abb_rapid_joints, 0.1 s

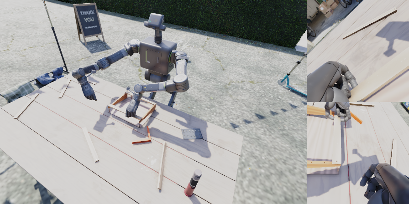R joints 65 33 -40 60 81 -93 -39, 560 -251 127, -29 -2 -96, 48 86 -16, 28, tips 17 17 107, 16 76 108, 6 44 74, -10 40 66, -21 39 60. L joints 90 28 -108 101 43 -67 88, 524 76 71, 0 3 -100, -100 2 0, 13, tips 17 -26 107, 18 -64 108, 6 -44 71, -10 -41 63, -22 -39 57. Torso joints 271. Base. Camera 1210 611 948, -68 -35 -65, -50 87 5
T_ROB_R: MoveAbsJ [65.0,32.9,-40.4,60.2,80.7,-92.5,-39.3], vmax, fine, tool0;
T_ROB_R: g_MoveTo 27.8;
T_ROB_R: Set_thumb [16.6,16.9,106.6];
T_ROB_R: Set_index [16.5,75.9,107.6];
T_ROB_R: Set_middle [6.4,43.6,74.0];
T_ROB_R: Set_ring [-9.9,40.4,66.1];
T_ROB_R: Set_little [-21.0,39.0,59.6];
T_ROB_L: MoveAbsJ [90.2,27.5,-108.4,101.3,43.2,-67.1,88.3], vmax, fine, tool0;
T_ROB_L: g_MoveTo 13.2;
T_ROB_L: Set_thumb [17.1,-25.8,106.9];
T_ROB_L: Set_index [17.8,-64.3,107.8];
T_ROB_L: Set_middle [6.1,-43.7,70.7];
T_ROB_L: Set_ring [-9.7,-40.6,62.8];
T_ROB_L: Set_little [-21.6,-39.4,56.7];
Set_torso [271.5];
Set_base [0.0,0.0,0.0];

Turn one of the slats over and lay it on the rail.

T_ROB_R: g_MoveTo 27.6;
T_ROB_R: Set_index [16.5,76.0,107.5];
T_ROB_R: Set_middle [6.4,43.5,73.6];
T_ROB_R: Set_ring [-9.9,40.5,66.1];
T_ROB_R: Set_little [-21.3,39.4,59.2];
T_ROB_L: MoveAbsJ [90.2,28.3,-108.4,101.5,43.1,-66.8,87.9], vmax, fine, tool0;
T_ROB_L: g_MoveTo 11.6;
T_ROB_L: Set_thumb [16.3,-26.4,106.5];
T_ROB_L: Set_index [17.8,-63.4,107.8];
T_ROB_L: Set_middle [6.1,-43.7,69.7];
T_ROB_L: Set_ring [-9.7,-40.6,63.0];
T_ROB_L: Set_little [-21.2,-39.3,56.1];
